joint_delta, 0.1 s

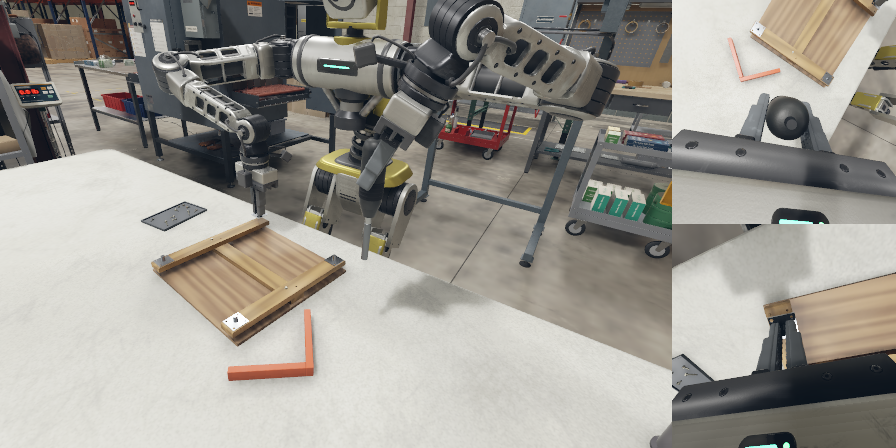R joints 84 34 -113 125 70 -72 -78, 296 -102 66, 0 0 -100, 11 99 0, 7. L joints 92 71 -77 99 111 -87 -45, 440 297 305, 11 -41 -90, -97 -25 0, 36. Torso joints 415. Base. Camera 857 522 481, -73 -49 -48, -58 82 4

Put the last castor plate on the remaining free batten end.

R489503489496482509489494 L501500501500501499500490 B500500500
